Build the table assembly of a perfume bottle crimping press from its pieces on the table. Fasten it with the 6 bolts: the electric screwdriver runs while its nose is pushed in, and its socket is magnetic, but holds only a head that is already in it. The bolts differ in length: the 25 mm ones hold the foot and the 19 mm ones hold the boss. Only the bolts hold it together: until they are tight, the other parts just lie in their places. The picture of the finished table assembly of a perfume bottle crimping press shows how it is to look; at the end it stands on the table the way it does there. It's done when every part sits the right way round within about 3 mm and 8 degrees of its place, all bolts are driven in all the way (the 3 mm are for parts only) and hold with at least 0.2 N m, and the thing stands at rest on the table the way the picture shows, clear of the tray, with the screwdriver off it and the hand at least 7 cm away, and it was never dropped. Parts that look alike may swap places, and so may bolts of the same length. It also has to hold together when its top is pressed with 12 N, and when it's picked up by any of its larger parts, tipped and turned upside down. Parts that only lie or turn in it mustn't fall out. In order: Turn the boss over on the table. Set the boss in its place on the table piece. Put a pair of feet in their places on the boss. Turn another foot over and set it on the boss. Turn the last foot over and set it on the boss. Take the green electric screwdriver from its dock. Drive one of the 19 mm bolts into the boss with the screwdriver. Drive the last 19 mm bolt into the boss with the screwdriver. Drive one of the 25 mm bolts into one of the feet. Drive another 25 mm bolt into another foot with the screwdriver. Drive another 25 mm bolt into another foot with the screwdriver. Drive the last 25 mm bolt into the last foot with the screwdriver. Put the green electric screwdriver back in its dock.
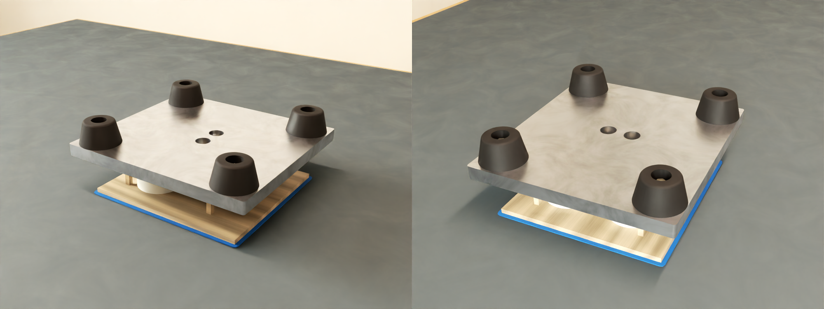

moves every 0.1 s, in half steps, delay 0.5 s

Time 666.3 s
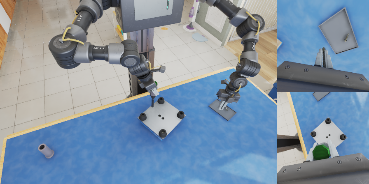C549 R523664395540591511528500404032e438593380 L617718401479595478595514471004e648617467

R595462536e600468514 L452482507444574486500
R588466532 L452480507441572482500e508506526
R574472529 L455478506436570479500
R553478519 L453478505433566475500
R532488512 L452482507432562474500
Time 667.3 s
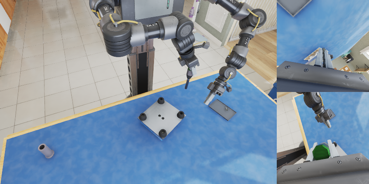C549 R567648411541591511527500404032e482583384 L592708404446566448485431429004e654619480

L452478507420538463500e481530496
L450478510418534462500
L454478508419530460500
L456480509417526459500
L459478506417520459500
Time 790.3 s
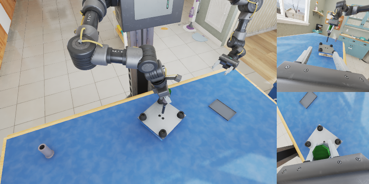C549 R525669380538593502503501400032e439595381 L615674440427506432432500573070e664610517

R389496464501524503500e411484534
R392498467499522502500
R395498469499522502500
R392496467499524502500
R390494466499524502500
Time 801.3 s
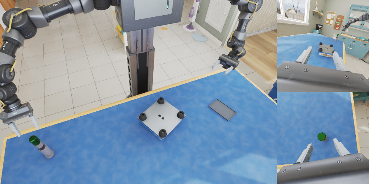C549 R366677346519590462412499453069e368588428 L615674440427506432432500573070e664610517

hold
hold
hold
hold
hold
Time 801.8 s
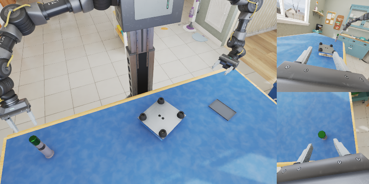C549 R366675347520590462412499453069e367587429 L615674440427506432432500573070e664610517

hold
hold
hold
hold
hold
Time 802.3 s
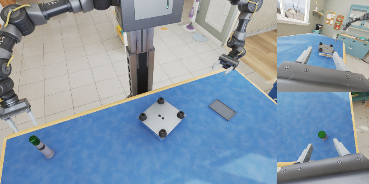C549 R366675347520590462412499453069e367587429 L615674440427506432432500573070e664610517

hold
hold
hold
hold
hold
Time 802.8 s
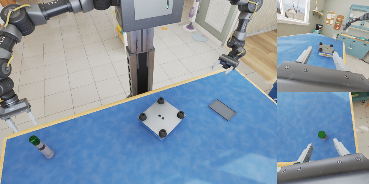C549 R366675347520590462412499453069e367587429 L615674440427506432432500573070e664610517

done
